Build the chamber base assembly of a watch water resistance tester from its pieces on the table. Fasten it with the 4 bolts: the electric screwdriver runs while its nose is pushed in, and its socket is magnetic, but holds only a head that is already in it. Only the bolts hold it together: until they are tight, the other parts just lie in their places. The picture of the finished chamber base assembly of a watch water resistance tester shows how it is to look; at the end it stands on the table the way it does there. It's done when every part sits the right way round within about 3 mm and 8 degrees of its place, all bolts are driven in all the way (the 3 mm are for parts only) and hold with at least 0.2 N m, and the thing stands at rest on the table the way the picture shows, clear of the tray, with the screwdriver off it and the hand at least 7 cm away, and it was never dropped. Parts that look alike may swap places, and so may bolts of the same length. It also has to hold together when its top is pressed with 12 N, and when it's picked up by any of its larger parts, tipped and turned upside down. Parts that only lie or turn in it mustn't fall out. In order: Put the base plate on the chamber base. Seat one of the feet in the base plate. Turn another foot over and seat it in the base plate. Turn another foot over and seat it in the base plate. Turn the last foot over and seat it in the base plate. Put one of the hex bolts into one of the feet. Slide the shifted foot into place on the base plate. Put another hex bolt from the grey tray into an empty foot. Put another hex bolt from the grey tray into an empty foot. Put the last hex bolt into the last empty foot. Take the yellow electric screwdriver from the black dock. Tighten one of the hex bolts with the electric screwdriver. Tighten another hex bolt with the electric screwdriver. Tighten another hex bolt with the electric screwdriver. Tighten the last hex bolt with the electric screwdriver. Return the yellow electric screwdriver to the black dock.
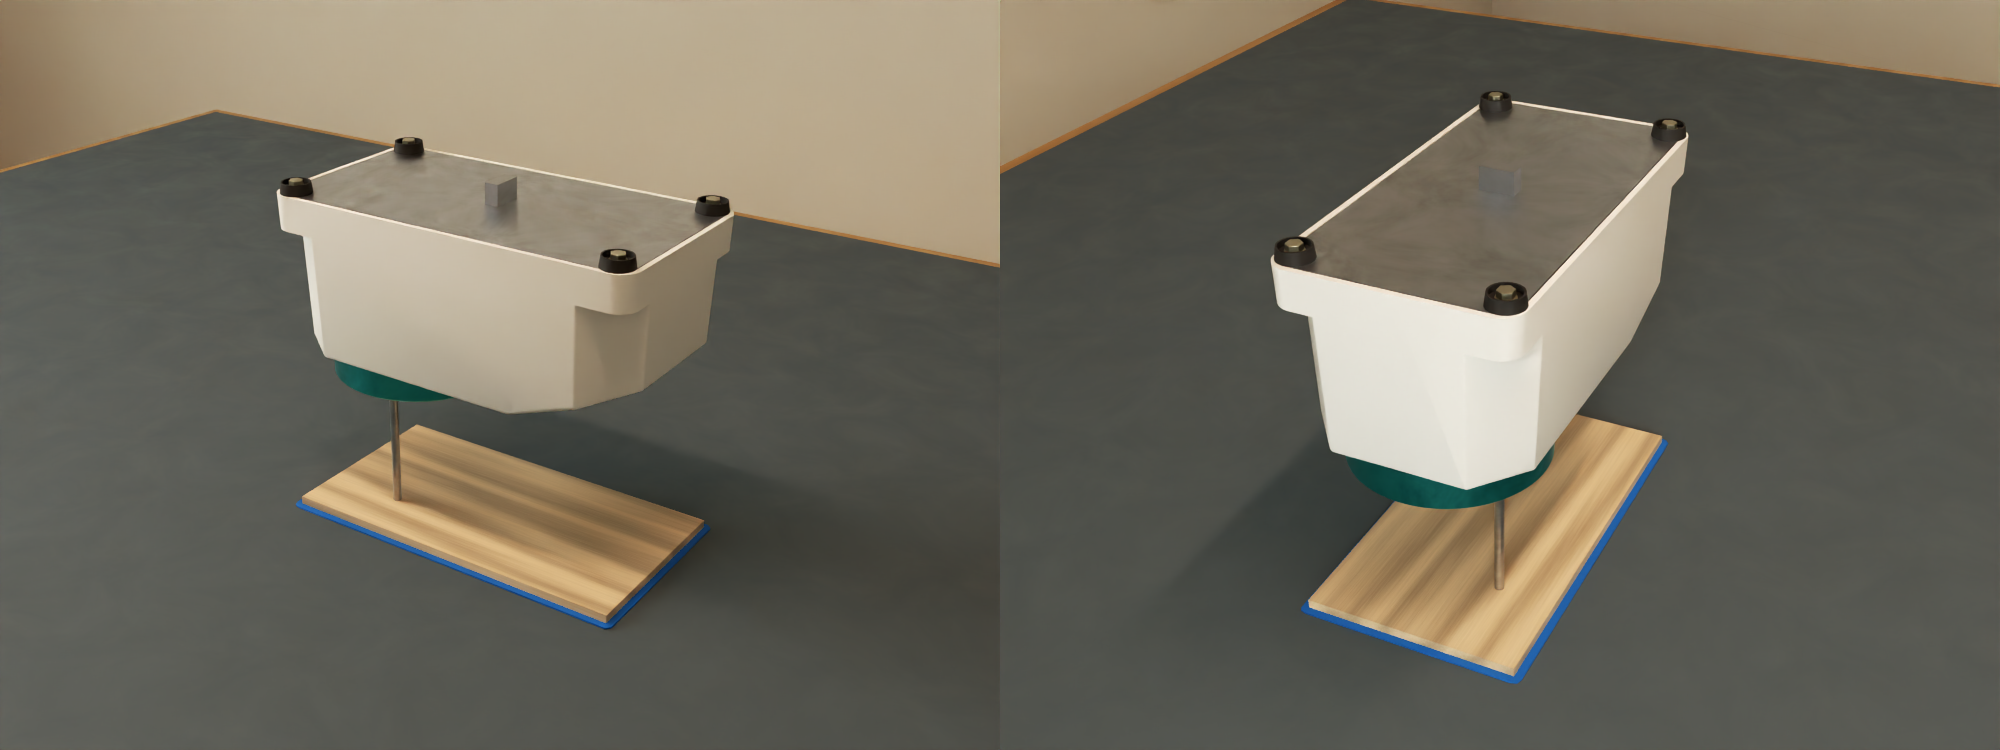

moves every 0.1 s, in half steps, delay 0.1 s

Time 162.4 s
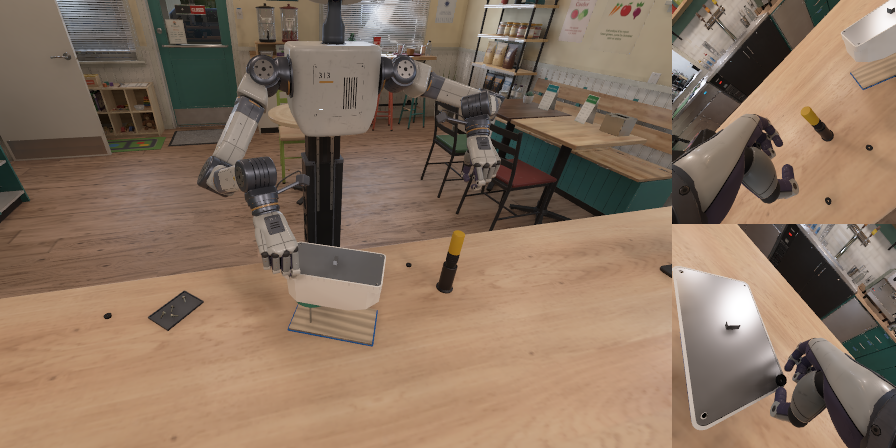C533 R476621393499600500549500413015t517526607i517568608m506544574r490541564l478539559e417603474 L598601463501600500493500600018t517476607i517430608m507456574r490460566l479461560e637567559

Rl500500501
Rr500499501
hold
Rr500499501
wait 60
R500498500 L496504499500502500500
R500494500 L488512498500508500500
R500488500500502498500 L477526496500516500500
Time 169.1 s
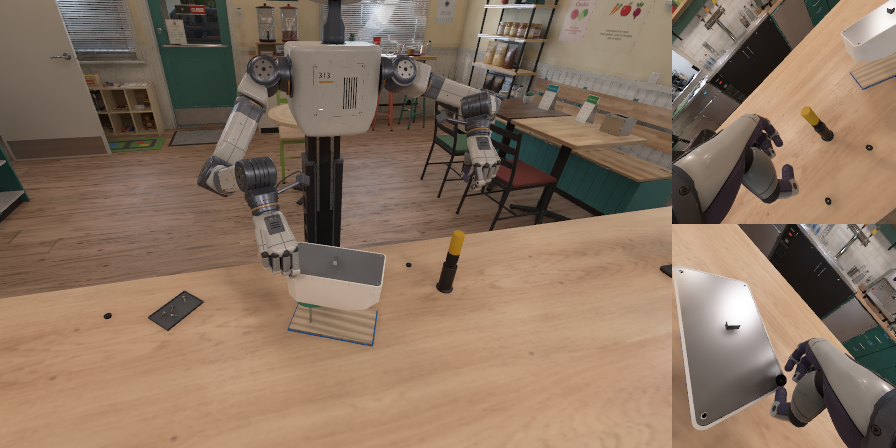C533 R476620393499600500549500413015t517526607i517568607m506544574r490540566l478539559e417603474 L597601463501600500494500600018t517476607i517430608m507456574r490460566l479461560e637567558

R502480500502502498500t500499499i499501500 L467538493500524500500
R507474503505504493500t500497499i499503500 L452552491500532500500
R513470508510508486500t500497500 L440564489500540500500
R519470515519512479500 L431574487500544500500
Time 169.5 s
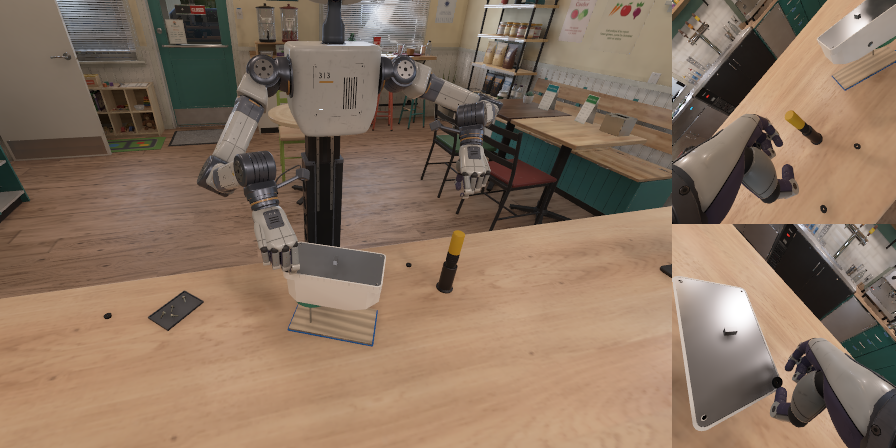C533 R477616394503600502547500412017t517524606i517570608m506544574r490540566l478539559e418602473 L589610461501600500513500599018t517476607i517430608m507456574r490460566l479461560e634575555

R525468518526516470500 L427580485500548500500
R532470523531522463500 L429582487500548500500
R539470526536526456500 L431584487500550500500
R541472532539526453500 L439586487500550502500
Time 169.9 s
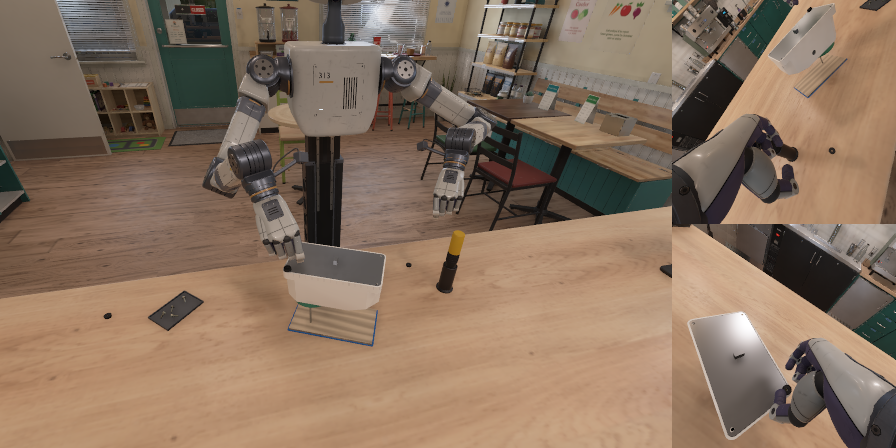C533 R483609399527594518535508407019t517523606i517571608m506544574r490540566l478539559e424604473 L574627458501600500547499588018t517476607i517430608m507456574r490460566l479461560e628586548

R539474532541526451500 L452588489498548502500
R540476534539526451500 L464590491498546500500
R542474534539528451500 L475590496500544500500
R542476536539526453500 L488584498500538500500
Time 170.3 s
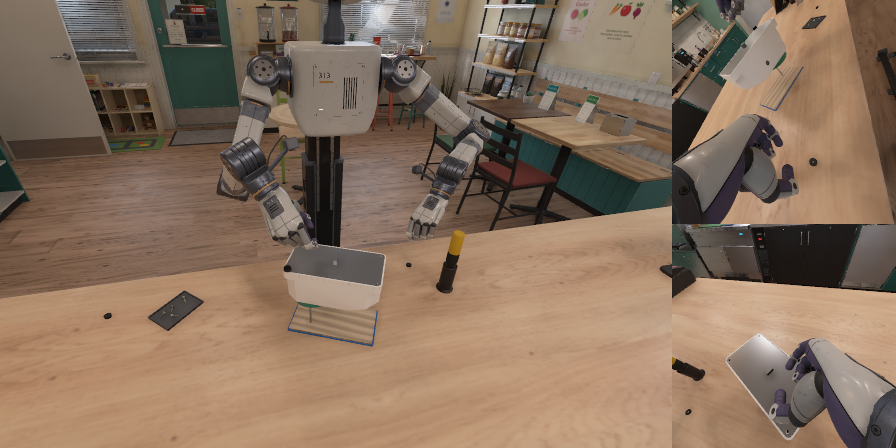C533 R494603406563570533523525406019t517523606i517571608m506544574r490540566l478539559e432610477 L564646456500600500574500567018t517476607i517430608m507456574r490460566l479461560e622594541

R544478536539526453500 L496578499498532500500
R544478536539526453500e525532545 L500562498498522500500
R544478536537526454500e504528548 L500546500500514500500
R539480532534522458500e486522543 L500530500
